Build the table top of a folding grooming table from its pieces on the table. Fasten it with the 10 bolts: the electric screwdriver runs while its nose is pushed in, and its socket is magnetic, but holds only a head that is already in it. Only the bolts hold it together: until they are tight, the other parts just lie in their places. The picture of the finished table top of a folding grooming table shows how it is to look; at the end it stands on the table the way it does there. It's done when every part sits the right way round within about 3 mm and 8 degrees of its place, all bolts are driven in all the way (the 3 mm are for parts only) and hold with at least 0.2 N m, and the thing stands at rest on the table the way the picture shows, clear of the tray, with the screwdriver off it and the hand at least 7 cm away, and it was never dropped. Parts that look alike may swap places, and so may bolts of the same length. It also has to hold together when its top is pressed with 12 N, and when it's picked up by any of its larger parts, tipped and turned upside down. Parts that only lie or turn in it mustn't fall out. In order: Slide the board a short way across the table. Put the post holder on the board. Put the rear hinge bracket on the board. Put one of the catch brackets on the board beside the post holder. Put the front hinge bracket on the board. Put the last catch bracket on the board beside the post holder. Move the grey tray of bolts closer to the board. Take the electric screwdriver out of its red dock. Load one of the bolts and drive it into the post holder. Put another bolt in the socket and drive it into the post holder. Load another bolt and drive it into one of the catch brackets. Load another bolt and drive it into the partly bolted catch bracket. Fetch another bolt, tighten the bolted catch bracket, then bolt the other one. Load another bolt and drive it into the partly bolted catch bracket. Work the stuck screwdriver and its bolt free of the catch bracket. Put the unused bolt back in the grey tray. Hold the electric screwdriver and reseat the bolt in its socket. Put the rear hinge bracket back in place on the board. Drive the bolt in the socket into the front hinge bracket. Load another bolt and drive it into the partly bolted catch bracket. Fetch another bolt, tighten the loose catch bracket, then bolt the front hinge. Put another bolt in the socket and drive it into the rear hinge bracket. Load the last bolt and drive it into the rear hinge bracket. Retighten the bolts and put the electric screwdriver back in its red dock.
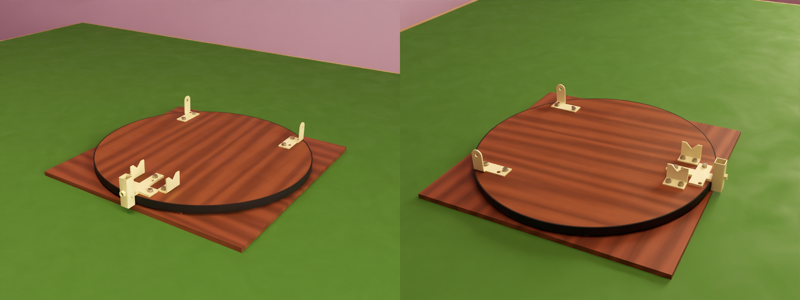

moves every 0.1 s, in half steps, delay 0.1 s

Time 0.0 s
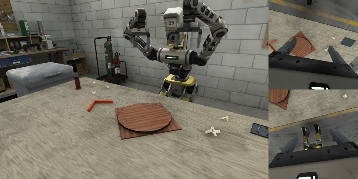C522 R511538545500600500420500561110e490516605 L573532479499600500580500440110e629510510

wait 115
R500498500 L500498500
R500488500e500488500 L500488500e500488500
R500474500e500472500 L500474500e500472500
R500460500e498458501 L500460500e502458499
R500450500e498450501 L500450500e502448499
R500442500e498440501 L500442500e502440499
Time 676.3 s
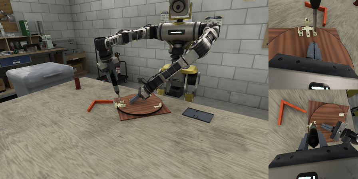C522 R467575475517597517584476549030e480519533 L490614482421562504506502600002e587534472

hold
R494508495
R495512496
R495514496501500502500
R495518496
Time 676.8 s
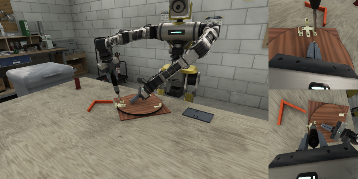C522 R467576475517597517584477550030e480519533 L490614482421562504506502600002e587534472

R495522496 L508542507
R495520496
R495520496501500502500
hold
R495514496501500502509
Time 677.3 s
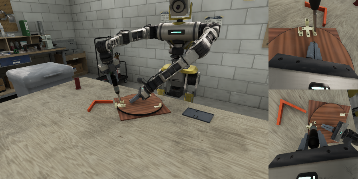C522 R468578475516597518584477550031e480520533 L490614482421561504506502600002e587534472

R495506496502500499509
R493504498
R495504496
hold
hold
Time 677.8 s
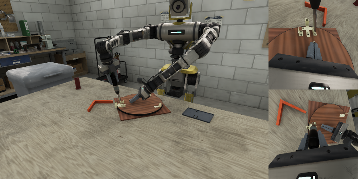C522 R468578475516597519583476550031e481521532 L490614482421561504506502600002e587534472

hold
R495504496499500498490
hold
hold
hold
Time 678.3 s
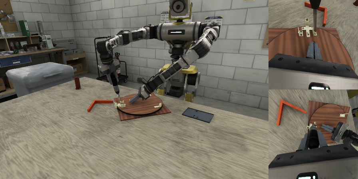C522 R468578475516597518583477550030e480521533 L490614482421561504506502600002e587534472

hold
R495504496
hold
hold
hold
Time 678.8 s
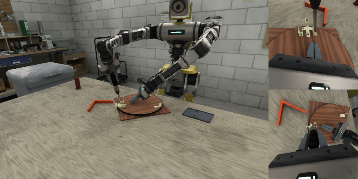C522 R468578475516597519583476550030e480521533 L490614482421562504506502600002e587534472

hold
hold
hold
hold
hold
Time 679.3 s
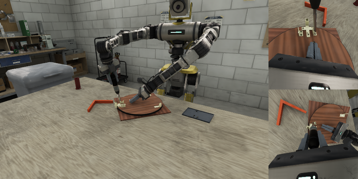C522 R468578475516597519583477550030e480520533 L490614482421562504506501600002e587534472

hold
hold
hold
hold
R495504496500500500490
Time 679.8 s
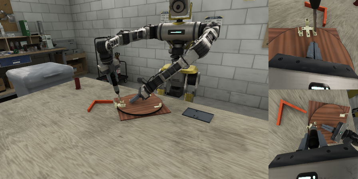C522 R468578475516597519583476550029e480520533 L490614482421562504506502600002e587534472

R495506496500500497490
R495506496500500497490
R496506495500500500497
hold
hold
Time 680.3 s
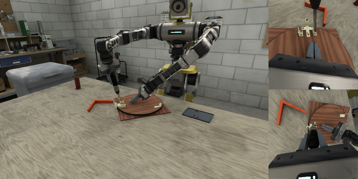C522 R468578475516597519583477550030e480520533 L490614482421562504506502600002e587534472

R495506496500500497509
R495506496500502497509
R495506496500502500509
R495506496500500500509
R496508498
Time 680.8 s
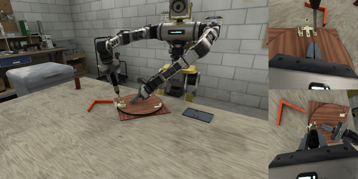C522 R468578475516597518584476550030e480520533 L490614482421561504506502600002e587534472

hold
R498512497500500500500
R498514497
R498516497501498502500
R496518495
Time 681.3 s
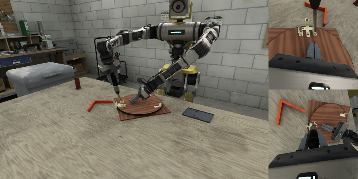C522 R468579475516597518584477550030e480521533 L490614482421562504506502600002e587534472

R496516495501500502500
R495510496
R493510498
R495508496
R495510496
